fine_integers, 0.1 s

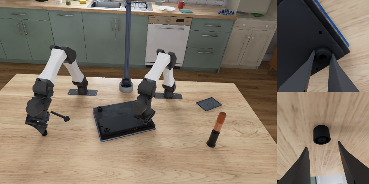R 454 -416 44, 12 -45 -89, 97 25 0, 51. L 366 139 54, 0 0 -100, 50 87 0, 28. Camera 1206 47 850, -81 3 -58, 0 100 5
45449,-41611,4415,16676,21602,-4117,5124,36551,13913,5389,-8152,-30304,-41,2774

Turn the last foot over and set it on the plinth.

45476,-41615,4220,16670,21586,-4101,5124,36545,13912,5397,-8143,-30326,-33,2517
